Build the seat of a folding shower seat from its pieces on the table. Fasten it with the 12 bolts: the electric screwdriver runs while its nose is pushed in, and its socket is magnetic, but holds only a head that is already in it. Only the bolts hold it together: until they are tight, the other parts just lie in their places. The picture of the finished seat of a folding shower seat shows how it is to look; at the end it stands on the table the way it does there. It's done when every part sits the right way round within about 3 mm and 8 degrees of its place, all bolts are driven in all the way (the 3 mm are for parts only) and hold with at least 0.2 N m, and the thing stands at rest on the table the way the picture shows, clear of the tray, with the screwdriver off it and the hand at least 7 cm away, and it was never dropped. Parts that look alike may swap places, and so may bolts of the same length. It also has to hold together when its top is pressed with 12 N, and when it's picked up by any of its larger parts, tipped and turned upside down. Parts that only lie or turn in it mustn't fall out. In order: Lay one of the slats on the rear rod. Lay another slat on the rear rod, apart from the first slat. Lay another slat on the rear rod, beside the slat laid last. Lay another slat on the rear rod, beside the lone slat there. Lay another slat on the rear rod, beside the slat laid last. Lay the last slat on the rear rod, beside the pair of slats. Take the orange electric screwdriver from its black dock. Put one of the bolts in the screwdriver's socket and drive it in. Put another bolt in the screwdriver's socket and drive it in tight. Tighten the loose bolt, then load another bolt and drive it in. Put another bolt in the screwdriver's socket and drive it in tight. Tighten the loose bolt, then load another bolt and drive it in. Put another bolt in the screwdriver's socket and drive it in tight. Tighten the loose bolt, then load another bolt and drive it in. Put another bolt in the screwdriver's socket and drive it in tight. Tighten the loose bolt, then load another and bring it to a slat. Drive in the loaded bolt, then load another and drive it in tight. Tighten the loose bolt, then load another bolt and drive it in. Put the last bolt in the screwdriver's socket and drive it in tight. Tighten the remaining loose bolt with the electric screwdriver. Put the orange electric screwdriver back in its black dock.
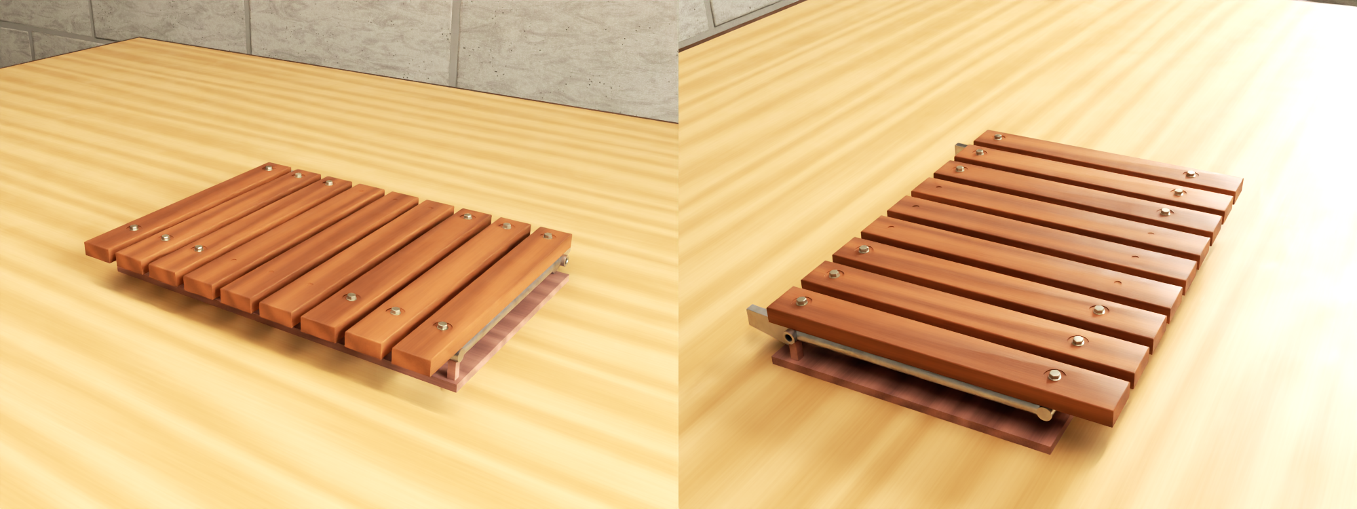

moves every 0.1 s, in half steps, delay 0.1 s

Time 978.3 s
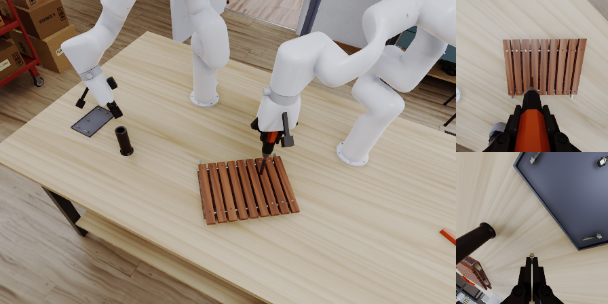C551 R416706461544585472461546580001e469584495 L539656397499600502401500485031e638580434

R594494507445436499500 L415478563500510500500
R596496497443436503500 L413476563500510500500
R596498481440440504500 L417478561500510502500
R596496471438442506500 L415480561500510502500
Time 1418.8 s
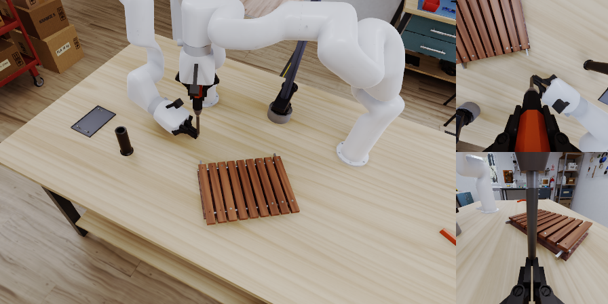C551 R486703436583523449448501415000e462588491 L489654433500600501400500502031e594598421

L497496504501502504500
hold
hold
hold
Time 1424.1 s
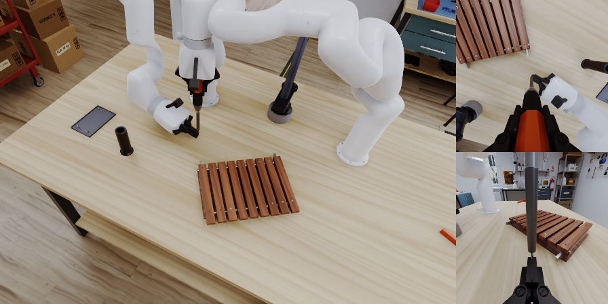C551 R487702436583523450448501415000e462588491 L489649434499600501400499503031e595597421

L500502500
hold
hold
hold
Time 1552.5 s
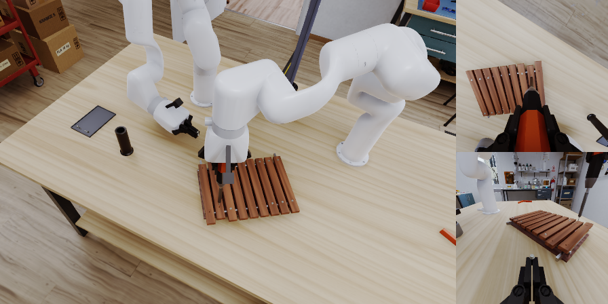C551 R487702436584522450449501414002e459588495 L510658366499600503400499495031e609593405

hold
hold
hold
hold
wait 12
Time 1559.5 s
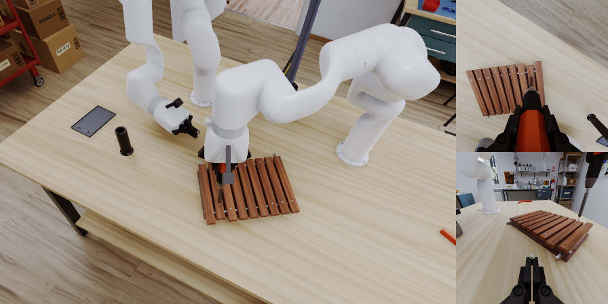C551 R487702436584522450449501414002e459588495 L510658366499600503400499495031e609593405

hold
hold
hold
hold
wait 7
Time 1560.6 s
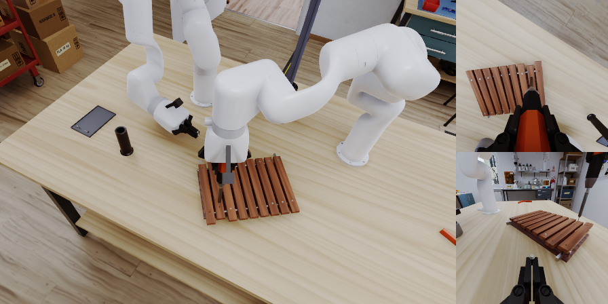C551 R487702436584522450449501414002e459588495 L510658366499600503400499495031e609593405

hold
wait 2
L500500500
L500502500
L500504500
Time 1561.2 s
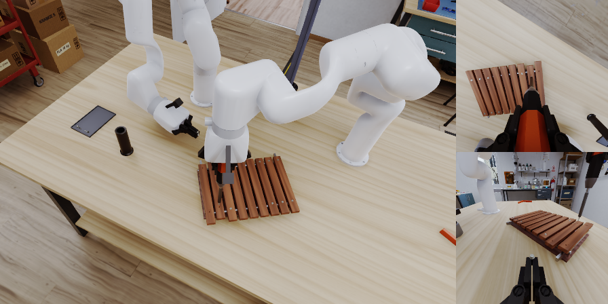C551 R487702436584522450449501414002e459588495 L510658366499600503400499495031e609593405

L500506500
L500506498
L500506498
L500504498
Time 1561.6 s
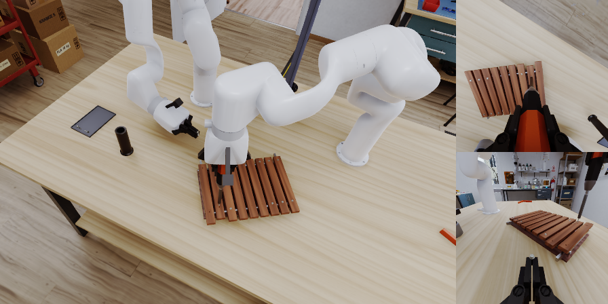C551 R487702436584522450449501414002e459588495 L510660366499600503400499495031e609594404

L500506500
L500504500
L502504500
L502506500
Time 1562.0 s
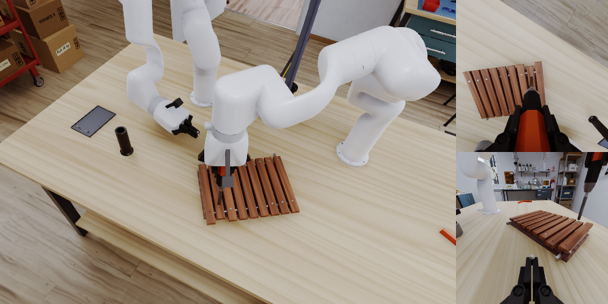C551 R487702436584522450449501414002e459588495 L510661366499600503400499495031e609594404

L502506500
L500504500
hold
hold
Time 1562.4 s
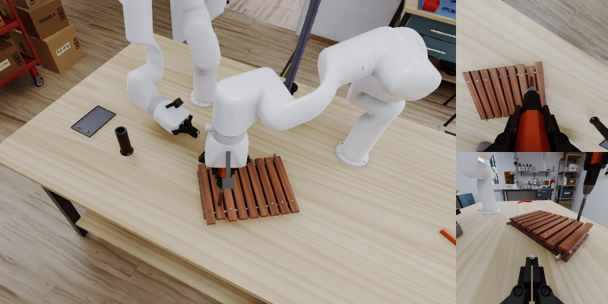C551 R487702436584522450449501414002e459588495 L510662366499600503400499495031e610593404

hold
hold
hold
hold
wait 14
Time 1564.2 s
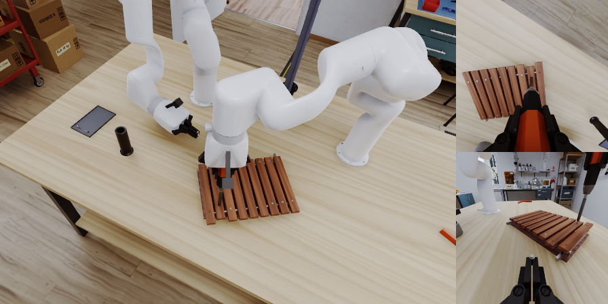C551 R487702436584522450449501414002e459588495 L510662366499600503400499495031e610593404

hold
hold
hold
hold
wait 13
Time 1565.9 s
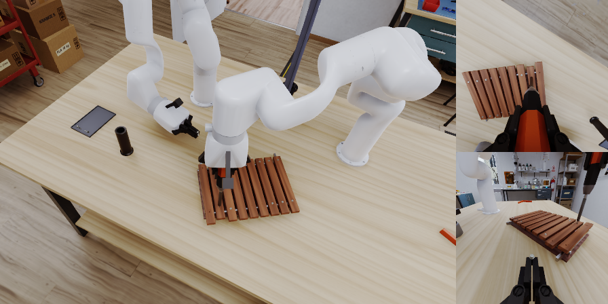C551 R487702436584522450449501414002e459588495 L510662366499600503400499495031e610593404

hold
hold
hold
hold
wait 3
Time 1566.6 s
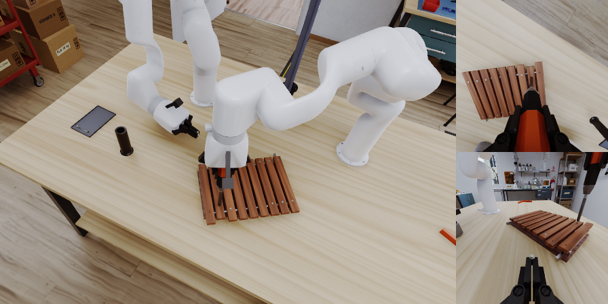C551 R487702436584522450449501414002e459588495 L510662366499600503400499495031e610593404

hold
hold
hold
hold
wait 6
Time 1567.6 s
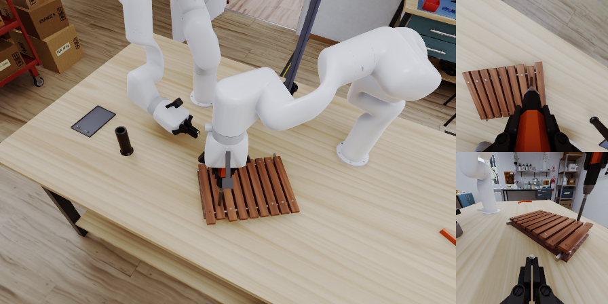C551 R487702436584522450449501414002e459588495 L510662366499600503400499495031e610593404

hold
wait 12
L500500500
L501500496
L501500492
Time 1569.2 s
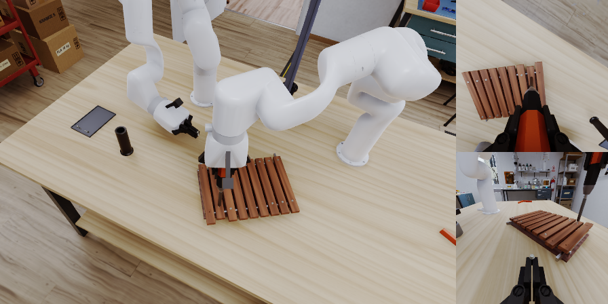C551 R487702436584522450449501414002e459588495 L510663366499600503400499495031e610594404

L502498490
L502498490
L501498492
L504498490
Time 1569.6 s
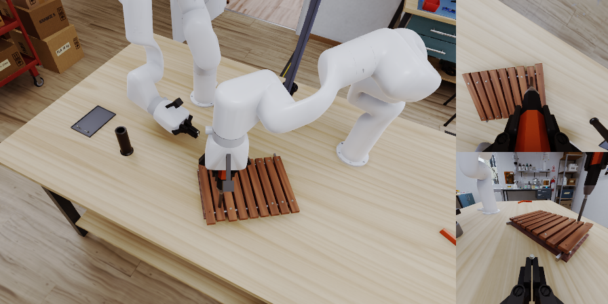C551 R487702436584522450449501414002e459588495 L510663364499600503400499495031e609594404

hold
hold
hold
hold
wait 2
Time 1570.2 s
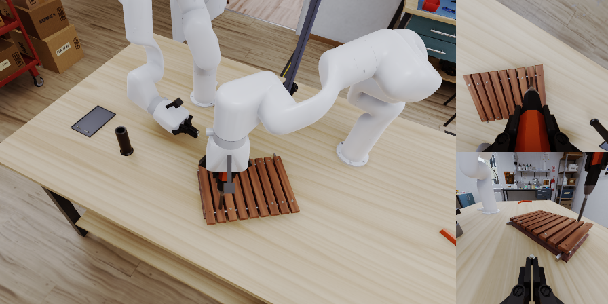C551 R487702436584522450449501414002e459588495 L511663363499600503400499495031e610594403

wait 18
L500500500
L500502500
L500504500
L502504500
L502504500
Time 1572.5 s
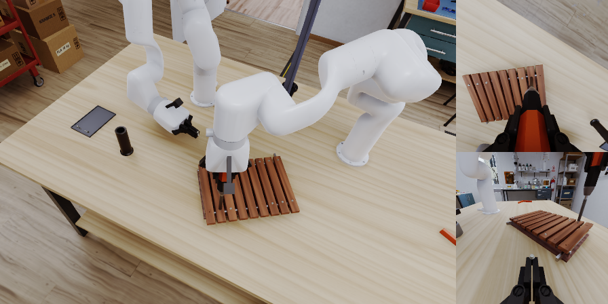C551 R487702436584522450449501414002e459588495 L511664363499600503400499495031e610594403

L500504500
L500504500
hold
hold
hold
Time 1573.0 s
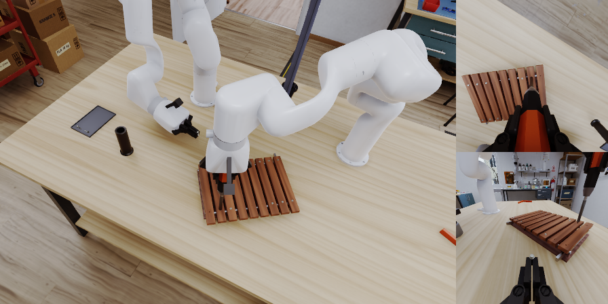C551 R487702436584522450449501414002e459588495 L511664363499600503400499495031e610594403

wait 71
L500506502
L502512502
L504520503
L504520503
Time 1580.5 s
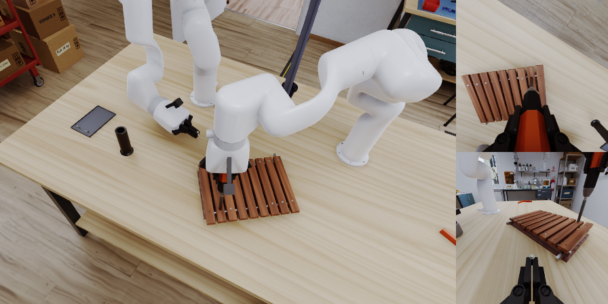C551 R487702436584522450449501414002e459588495 L511665363499600502400499495031e610594404

hold
L502516502
hold
hold
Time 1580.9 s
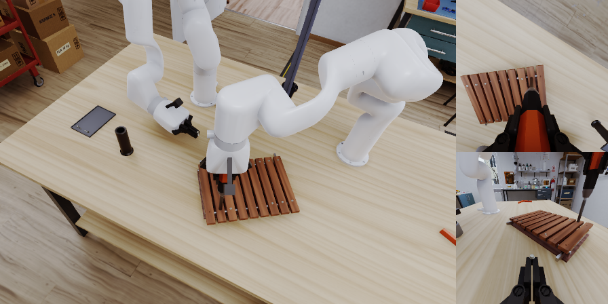C551 R487702436584522450449501414002e459588495 L511665363498600502400499495031e610594404

L502518500
hold
hold
hold
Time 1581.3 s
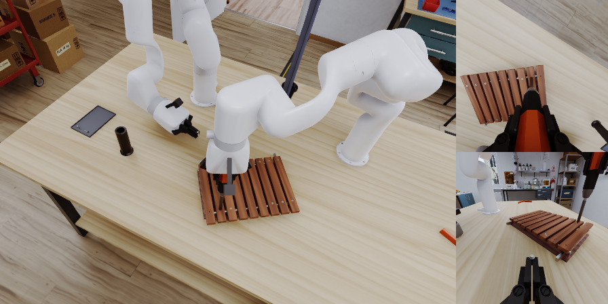C551 R487702436584522450449501414002e459588495 L511665363499600502400499495031e610594404

hold
L502518500
hold
hold
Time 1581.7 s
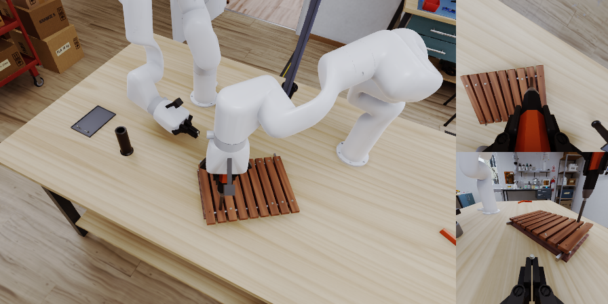C551 R487702436584522450449501414002e459588495 L511666363499600502400499495031e610594403

hold
L502512500
L500504500
L500496500
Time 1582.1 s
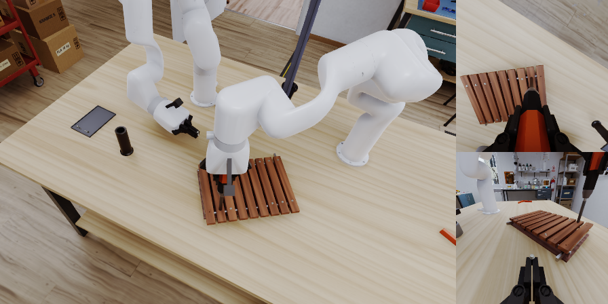C551 R487702436584522450449501414002e459588495 L511666363499600502400499495031e610594403

L500492500
L500490500
L498486500
hold
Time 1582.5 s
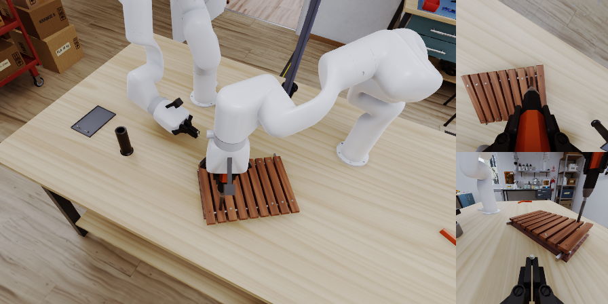C551 R487702436584522450449501414002e459588495 L511665363499600503400499495031e610594403

L498490500
hold
hold
hold
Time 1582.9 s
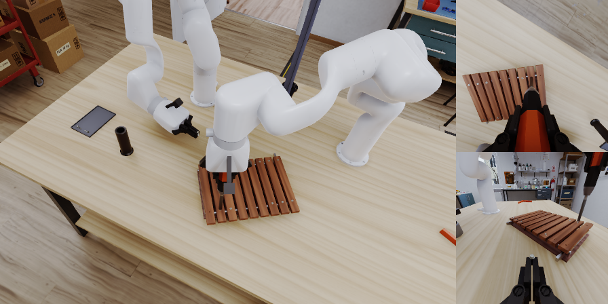C551 R487702436584522450449501414002e459588495 L511663363499600503400499495031e610594403

hold
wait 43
L499494504
L498486514
L490478535500502500500
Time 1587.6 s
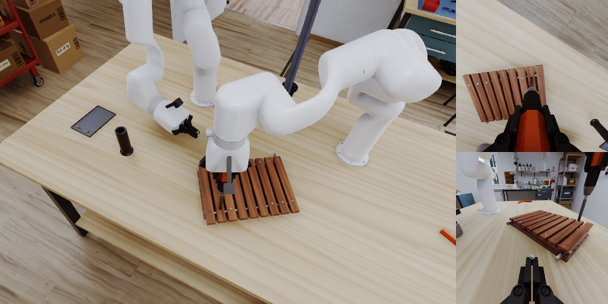C551 R487702436584522450449501414002e459588495 L511663363499600503400499495031e610594404

L480476562
L472478585500504500500
L472478597
L469474602500504500500
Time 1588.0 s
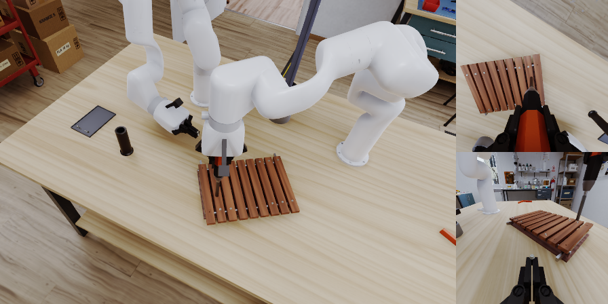C551 R487702436584522450449501414002e459588495 L506659377499600503400499497031e609592408

L469472604
L469474602500502500500
L472476599500504500500
L469474602
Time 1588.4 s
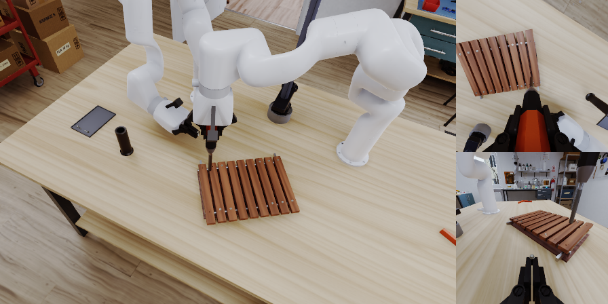C551 R487702436584522450449501414002e459588495 L499653398499600503400499499031e605592413

L471472601500504500500
L472474599
L471474601500504500500
L474476595
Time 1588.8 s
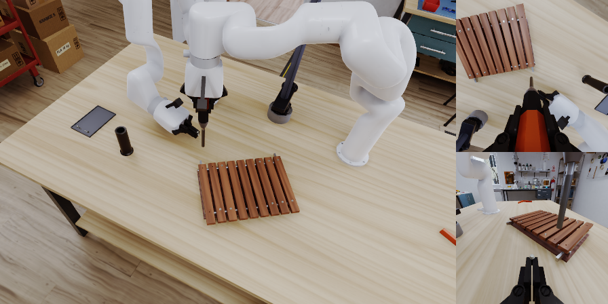C551 R487702436584522450449501414002e459588495 L494649417499600503400499501031e601594417

L480482574
L486496548
L492512523
L497518508500502500500
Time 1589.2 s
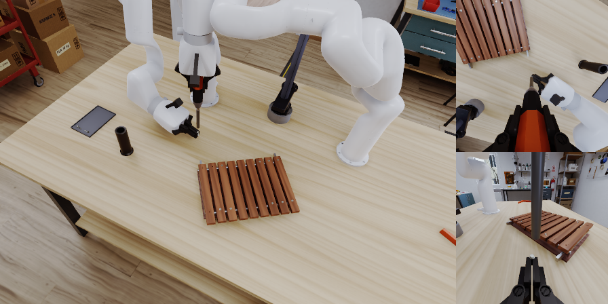C551 R487702436584522450449501414002e459588495 L489646434499600502400499503031e594598422

hold
L500500500
hold
hold
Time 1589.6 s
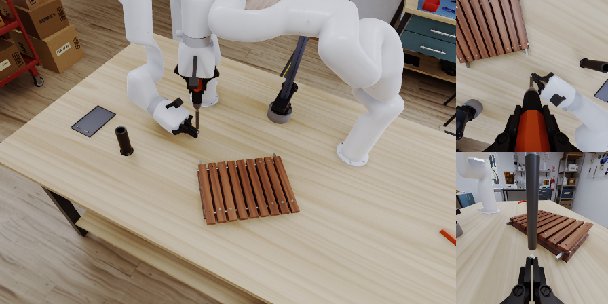C551 R487702436584522450449501414002e459588495 L489648434499600502400499503031e594598421

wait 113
L500500498
L500504498
L502508498
L502508500
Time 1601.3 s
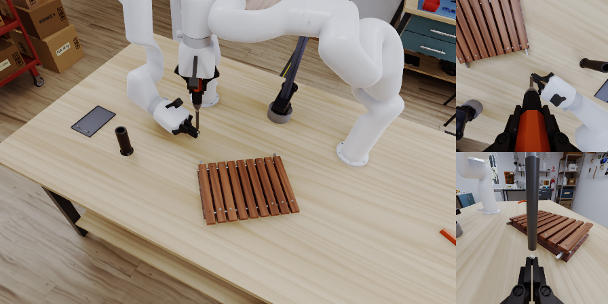C551 R487702436584522450449501414002e459588495 L489649434499600502400499503031e595597421

L500508500
L500508500
L502510500
L502508500
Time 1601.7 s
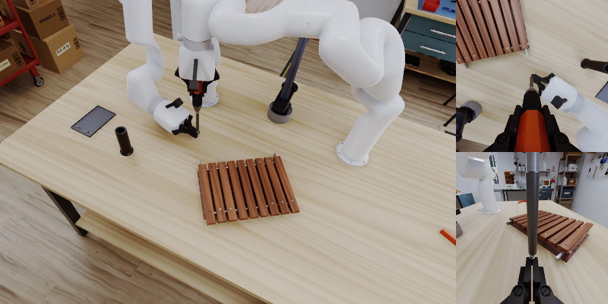C551 R487702436584522450449501414002e459588495 L489651434499600502400499503031e595597421

L500504500
hold
hold
hold
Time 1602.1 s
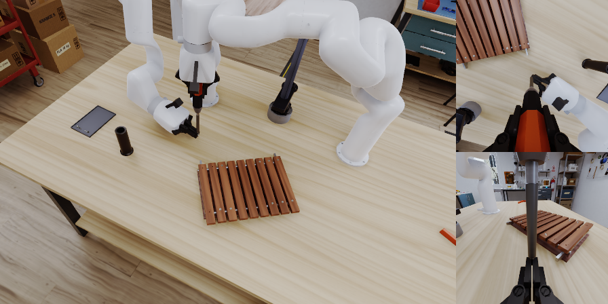C551 R487702436584522450449501414002e459588495 L489652434499600502400499503031e595597421

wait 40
L500500500
L500504500
L500508500
L500512500
R502498500498500500500 L500516498
hold
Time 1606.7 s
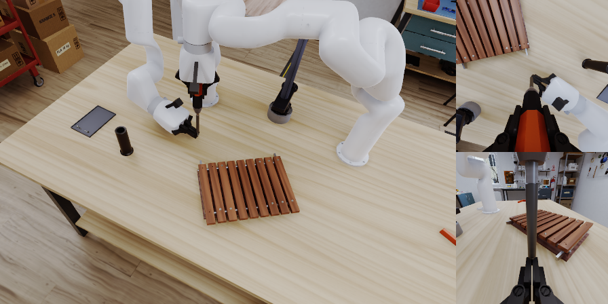C551 R486703436583523450448501414002e459588495 L489653434499600502400499503031e595597421

R502496500
L500504500
L500498500
hold
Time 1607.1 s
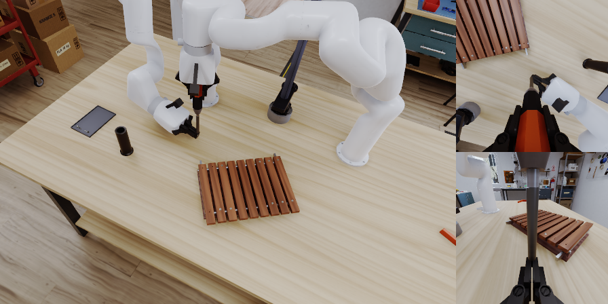C551 R487702436583523450448501414002e459588495 L489653434499600503400499503031e595597421

hold
hold
hold
hold
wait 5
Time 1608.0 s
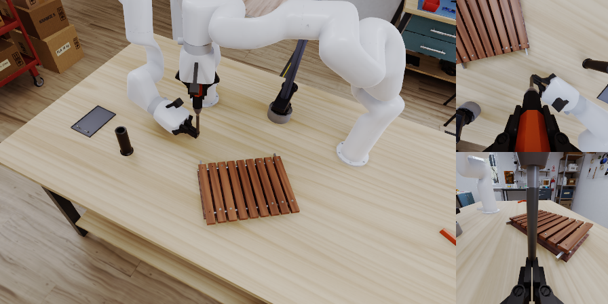C551 R487702436583523450448501414002e459588495 L489653434499600503400499503031e595597421

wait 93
R500498500500500500514
R500498500500500500507
hold
L502502502
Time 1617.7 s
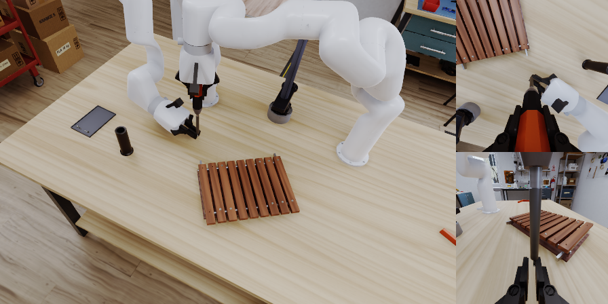C551 R487702436584523450448501414015e459588495 L489654433499600502400499503031e596597421

hold
hold
hold
R487498508
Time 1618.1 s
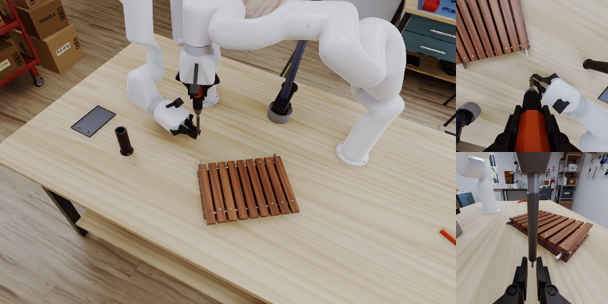C551 R487702436584523450448501414013e459588495 L489654434499600502400499503031e596597420

R469492517
R449490528503502505500 L500490500
R438490532506500511503 L502480498
R421496538511500522500 L506480487
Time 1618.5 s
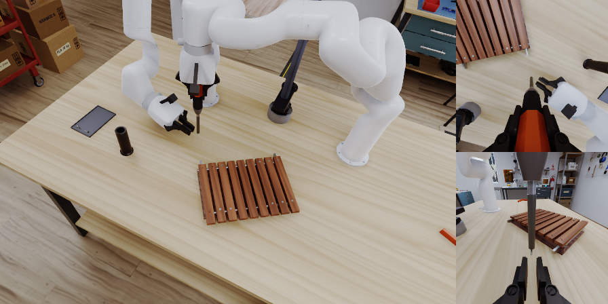C551 R479701440583525450448501415013e461587497 L489653433499600502400499503031e595597421

R407500546515500533500 L515488470
R399502548518500537494 L526496441
R395502550520500540500 L537496423
R395500546520500540500 L543498410
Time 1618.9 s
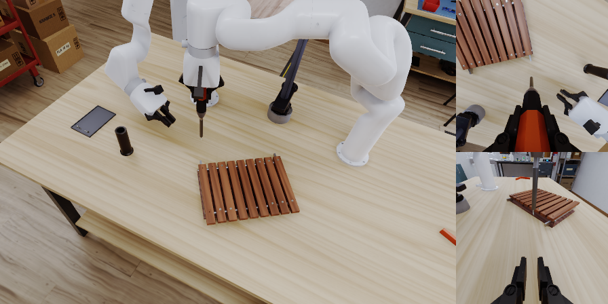C551 R457700450572552454448497415011e473582501 L494651423499600502400499503031e602593418

R394500543520502542500 L548504407
R393500535520502542500 L540508417
R390502527522500540500 L528512440
R390502514522500540500 L515520472
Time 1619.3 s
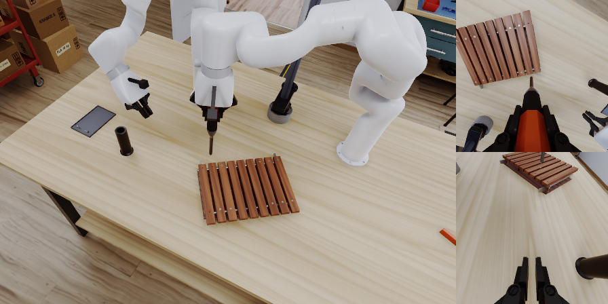C551 R435700458553576462448493415010e478581502 L503653407499600503400499504031e610589416

R386502504521500542503 L506528489
R390502492520502540500 L501522496
R387502484520502540500 L500510500498500500500
R390502478520500540496
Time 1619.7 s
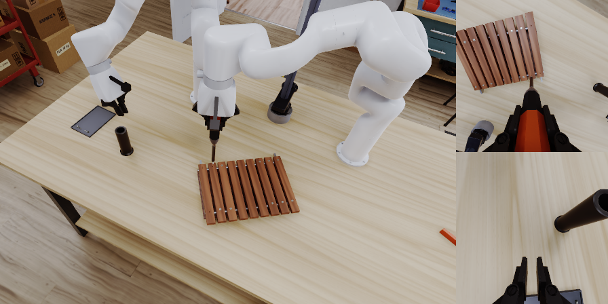C551 R411701457528592473449491414013e476582500 L503658405499600502400499503031e610589416

R387500471521500542500
R387498469520500542500
R389500470520500542500
R411510477515500533500
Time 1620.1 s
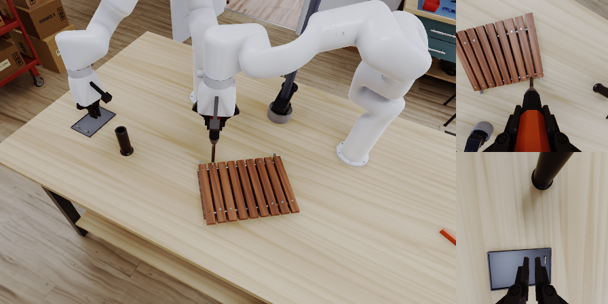C551 R387700452500599487452489413008e468584498 L503658405499600502400499503031e610589416

R440526480511500522500e457518491
R469538491506502513500
R491542494
R500532498
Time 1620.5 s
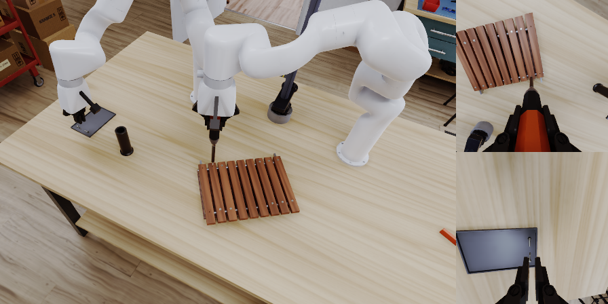C551 R379706449490599492453488413008e460587496 L503658405499600502400499503031e610589416

hold
R501502496
hold
R502502500
